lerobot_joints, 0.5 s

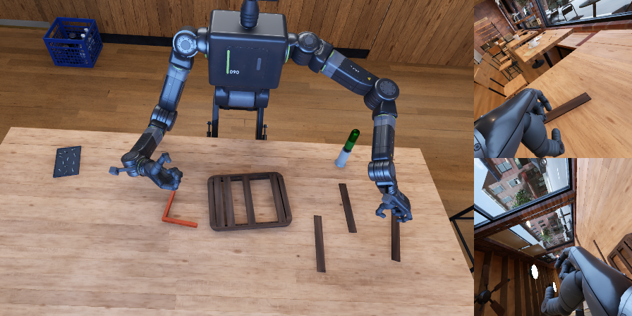R joints 23 18 7 84 122 -66 65, 528 -207 1059, -2 64 77, 78 49 -39, 25, tips 17 19 106, 17 74 108, 6 44 74, -10 40 66, -21 39 60. L joints 70 61 -80 73 42 -68 104, 559 549 837, 20 -5 -98, -25 -97 0, 23, tips 16 -20 107, 17 -73 108, 6 -44 74, -10 -40 66, -22 -40 59. Torso joints 284. Base. Camera 1112 -51 1881, -61 3 -79, -2 100 6
{"right_j1.pos": 22.7, "right_j2.pos": 17.8, "right_j3.pos": 7.3, "right_j4.pos": 83.9, "right_j5.pos": 122.4, "right_j6.pos": -65.7, "right_j7.pos": 65.3, "right_grip.pos": 26, "right_thumb_x.pos": 16.5, "right_thumb_y.pos": 19.5, "right_thumb_z.pos": 106.4, "right_index_x.pos": 16.7, "right_index_y.pos": 74.4, "right_index_z.pos": 107.5, "right_middle_x.pos": 6.2, "right_middle_y.pos": 43.6, "right_middle_z.pos": 74.4, "right_ring_x.pos": -9.6, "right_ring_y.pos": 40.3, "right_ring_z.pos": 65.6, "right_little_x.pos": -21.3, "right_little_y.pos": 39.0, "right_little_z.pos": 59.6, "left_j1.pos": 69.7, "left_j2.pos": 61.3, "left_j3.pos": -80.3, "left_j4.pos": 73.4, "left_j5.pos": 42.5, "left_j6.pos": -68.4, "left_j7.pos": 103.9, "left_grip.pos": 24, "left_thumb_x.pos": 16.4, "left_thumb_y.pos": -20.3, "left_thumb_z.pos": 106.7, "left_index_x.pos": 16.5, "left_index_y.pos": -73.2, "left_index_z.pos": 107.9, "left_middle_x.pos": 6.5, "left_middle_y.pos": -43.6, "left_middle_z.pos": 73.7, "left_ring_x.pos": -10.1, "left_ring_y.pos": -40.1, "left_ring_z.pos": 65.7, "left_little_x.pos": -21.6, "left_little_y.pos": -39.6, "left_little_z.pos": 59.1, "t1.pos": 284.1, "forward.pos": 0.0, "left.pos": 0.0, "turn_left.pos": 0.0}

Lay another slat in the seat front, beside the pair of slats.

{"right_j1.pos": 22.5, "right_j2.pos": 18.0, "right_j3.pos": 7.7, "right_j4.pos": 83.7, "right_j5.pos": 122.8, "right_j6.pos": -66.1, "right_j7.pos": 65.2, "right_grip.pos": 25, "right_thumb_x.pos": 16.5, "right_thumb_y.pos": 19.4, "right_thumb_z.pos": 106.4, "right_index_x.pos": 16.7, "right_index_y.pos": 74.4, "right_index_z.pos": 107.5, "right_middle_x.pos": 6.2, "right_middle_y.pos": 43.8, "right_middle_z.pos": 73.8, "right_ring_x.pos": -9.6, "right_ring_y.pos": 40.6, "right_ring_z.pos": 65.3, "right_little_x.pos": -21.1, "right_little_y.pos": 39.0, "right_little_z.pos": 59.0, "left_j1.pos": 69.9, "left_j2.pos": 61.5, "left_j3.pos": -80.3, "left_j4.pos": 74.4, "left_j5.pos": 42.1, "left_j6.pos": -69.1, "left_j7.pos": 104.4, "left_grip.pos": 24, "left_thumb_x.pos": 16.4, "left_thumb_y.pos": -20.2, "left_thumb_z.pos": 106.7, "left_index_x.pos": 16.5, "left_index_y.pos": -73.3, "left_index_z.pos": 107.9, "left_middle_x.pos": 6.5, "left_middle_y.pos": -43.6, "left_middle_z.pos": 73.8, "left_ring_x.pos": -10.1, "left_ring_y.pos": -40.1, "left_ring_z.pos": 65.8, "left_little_x.pos": -21.5, "left_little_y.pos": -39.6, "left_little_z.pos": 59.2, "t1.pos": 284.1, "forward.pos": 21.7, "left.pos": 57.0, "turn_left.pos": 0.0}
